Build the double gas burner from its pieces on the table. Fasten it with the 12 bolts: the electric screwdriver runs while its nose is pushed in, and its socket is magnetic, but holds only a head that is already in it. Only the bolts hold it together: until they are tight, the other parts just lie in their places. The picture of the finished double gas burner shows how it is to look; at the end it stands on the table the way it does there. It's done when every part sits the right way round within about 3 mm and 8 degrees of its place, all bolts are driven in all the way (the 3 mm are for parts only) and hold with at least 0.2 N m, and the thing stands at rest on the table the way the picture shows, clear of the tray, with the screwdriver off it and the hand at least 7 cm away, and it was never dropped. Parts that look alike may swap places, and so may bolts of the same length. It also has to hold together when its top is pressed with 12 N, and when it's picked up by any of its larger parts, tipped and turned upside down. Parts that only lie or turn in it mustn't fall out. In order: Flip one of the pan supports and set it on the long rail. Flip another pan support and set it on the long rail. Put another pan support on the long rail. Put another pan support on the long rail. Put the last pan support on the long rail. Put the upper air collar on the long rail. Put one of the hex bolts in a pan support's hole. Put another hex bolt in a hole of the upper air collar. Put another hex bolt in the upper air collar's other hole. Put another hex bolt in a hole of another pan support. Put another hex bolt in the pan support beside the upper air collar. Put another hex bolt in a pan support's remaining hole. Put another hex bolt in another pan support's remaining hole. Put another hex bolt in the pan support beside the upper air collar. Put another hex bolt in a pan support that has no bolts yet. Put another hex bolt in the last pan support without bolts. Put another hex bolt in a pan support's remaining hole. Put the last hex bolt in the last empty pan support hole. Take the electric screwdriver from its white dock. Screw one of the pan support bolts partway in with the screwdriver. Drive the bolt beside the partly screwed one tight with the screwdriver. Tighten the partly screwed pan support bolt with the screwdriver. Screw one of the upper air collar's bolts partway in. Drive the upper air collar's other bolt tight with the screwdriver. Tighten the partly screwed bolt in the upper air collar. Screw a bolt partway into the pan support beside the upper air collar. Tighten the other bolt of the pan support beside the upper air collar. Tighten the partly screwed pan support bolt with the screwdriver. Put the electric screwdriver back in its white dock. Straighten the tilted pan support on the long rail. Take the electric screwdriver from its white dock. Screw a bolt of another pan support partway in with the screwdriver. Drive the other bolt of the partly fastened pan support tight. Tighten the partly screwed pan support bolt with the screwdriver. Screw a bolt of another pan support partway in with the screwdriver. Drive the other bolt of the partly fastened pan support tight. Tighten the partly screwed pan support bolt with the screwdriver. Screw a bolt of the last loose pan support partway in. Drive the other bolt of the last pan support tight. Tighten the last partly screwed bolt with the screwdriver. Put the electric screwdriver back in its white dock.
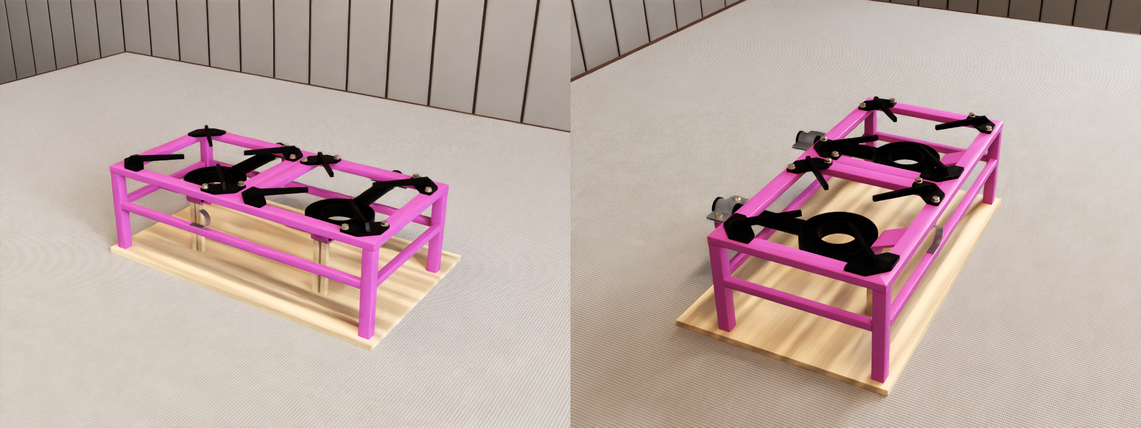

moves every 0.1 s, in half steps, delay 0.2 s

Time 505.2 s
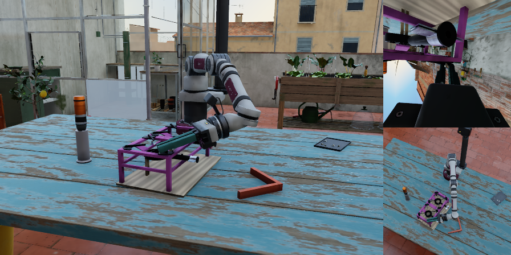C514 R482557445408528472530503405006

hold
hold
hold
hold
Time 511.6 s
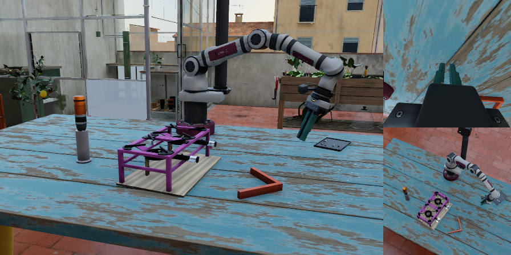C514 R599572522468595504521511403010

R585510571508496477500
R581512571510496476500
R573514566508494479500
R558518550508496483500
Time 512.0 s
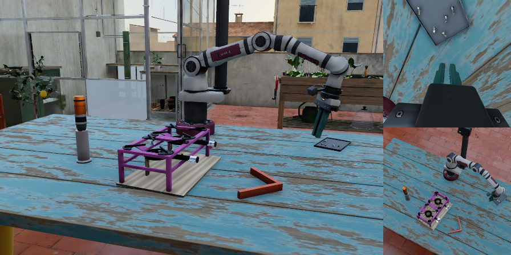C514 R618573537483598508526513404010

R541518534507498488500
R523512516
hold
hold
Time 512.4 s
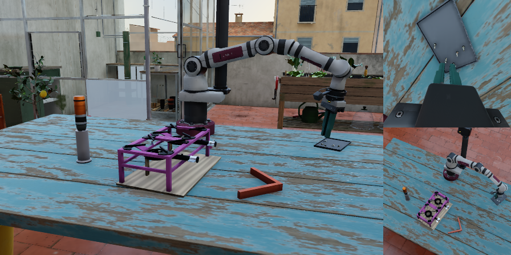C514 R630577548494599513530515406010

hold
R500500500
hold
hold
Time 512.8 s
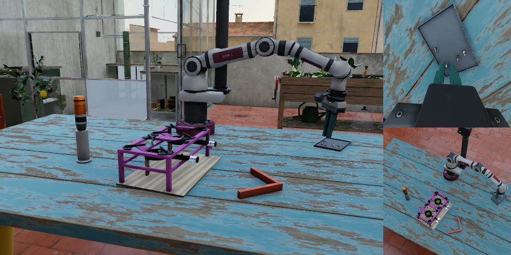C514 R631577549495599514531515406010

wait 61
R494506500
R484514501
R480516502
R482514501
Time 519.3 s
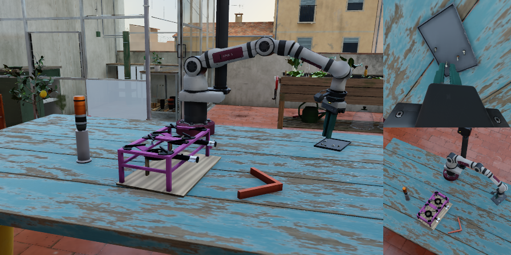C514 R631578549495599514531515406010

R485514500
R491518498
R496516499500500500500
hold
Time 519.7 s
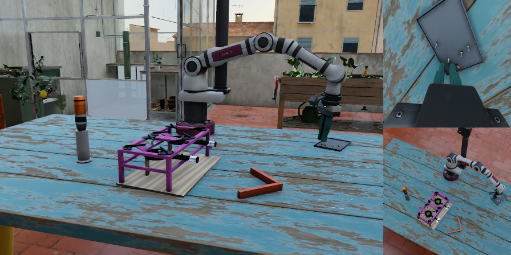C514 R627581549496599514531515406010

hold
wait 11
R500498500
hold
hold
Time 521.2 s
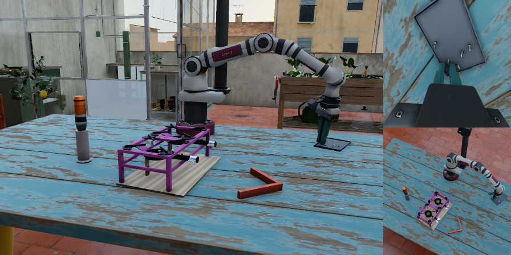C514 R626583549496599514531515406010

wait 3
R500504500
R500512500
R500514500500500500490
hold
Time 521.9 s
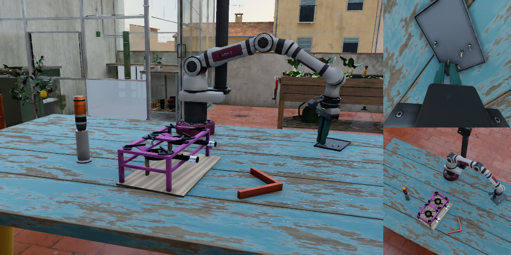C514 R626583549496599514531515406010

hold
hold
hold
hold
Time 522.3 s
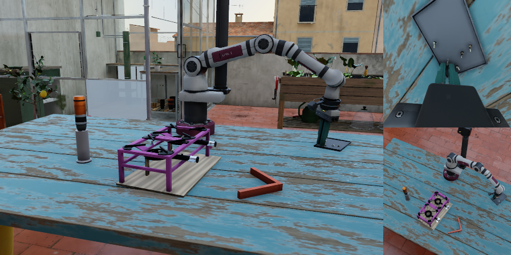C514 R626585549496599514531515406006

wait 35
R500500500
R496482499
R488460495499500504500
R461456480494498514500
R431466464490498524500
R413478452490498530500
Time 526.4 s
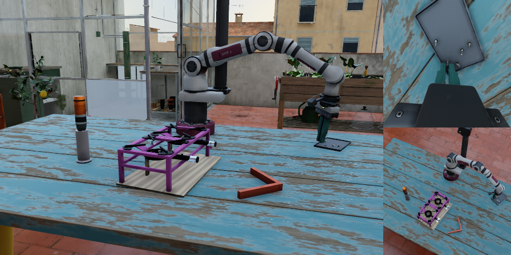C514 R625580549495599514530515406006

R404486447488496532500
R402488447487498533500
R404484448487498533500
R406478448487498533500
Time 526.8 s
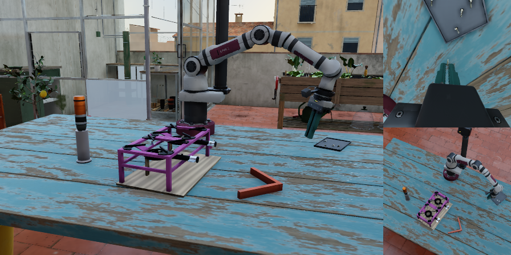C514 R608575539477597506530513405006

R407474450487498535500
R407474450489500534500
R407476450488500532500
R404476448487500533500
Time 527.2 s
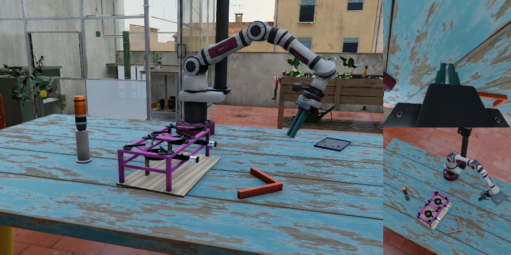C514 R588571528455589497528511405006

R402476447487498533500
R404478448487498535500
R407480452487500535500
R407480452489498534500
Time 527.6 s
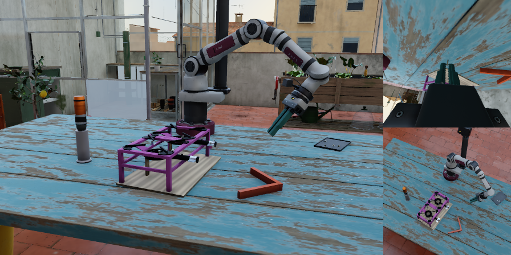C514 R567566517436577490525509404006

R408478447489498534500
R408474447489498534500
R407472450488496532500
R408470449490496530500
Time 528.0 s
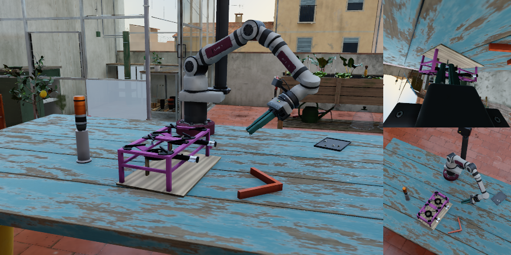C514 R546561506420558485524507403006

R412466448492498529500
R415468451491498527500
R419474457491496526500
R436490466493496521500
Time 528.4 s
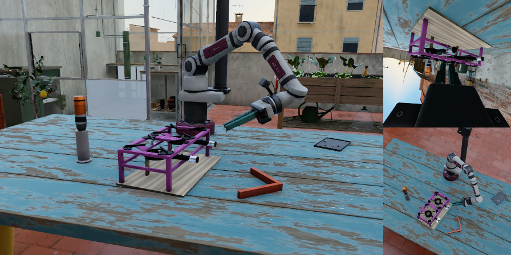C514 R527554495410538480524506403006

R455506475496498514500
R475508484
hold
R500500500501498502500
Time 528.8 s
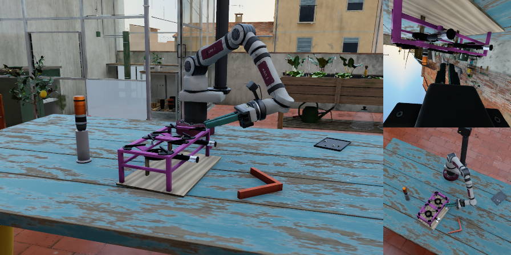C514 R512552487405524478524505403006

hold
hold
hold
hold
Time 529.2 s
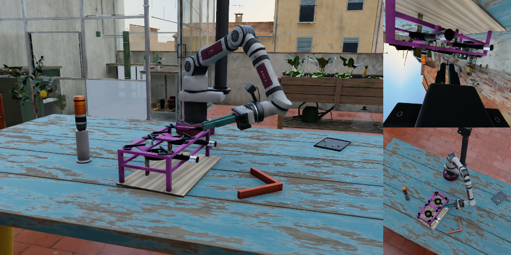C514 R511552487405522477525505403006

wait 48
R498500499
R484502494
R474502491
R477502492
R482502495
R484504496
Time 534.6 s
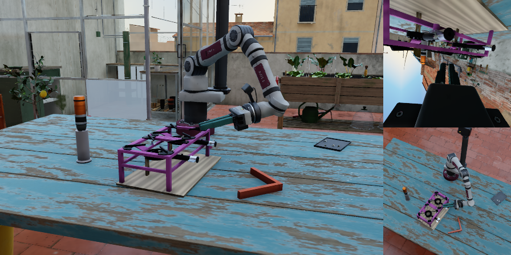C514 R508553486405522477525505403006

R487506498
R491510498
R496512501
R500508500
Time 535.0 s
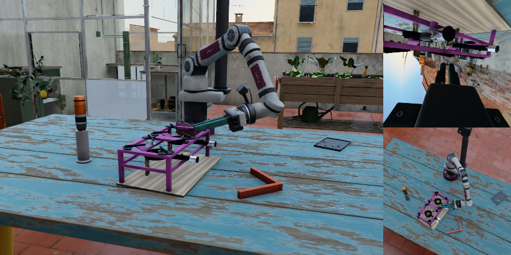C514 R505553485405522477525505403006

hold
R500500500
hold
hold
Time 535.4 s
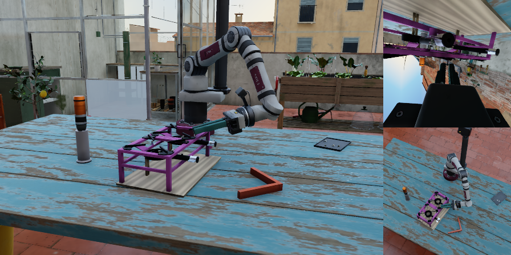C514 R504555485405522477525505403006

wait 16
R502502501
hold
hold
hold
hold
hold
R500502500
R500504500
R500506500
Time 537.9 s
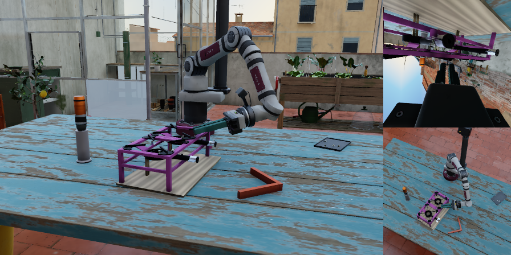C514 R505556485405522477525505403006

hold
hold
hold
hold
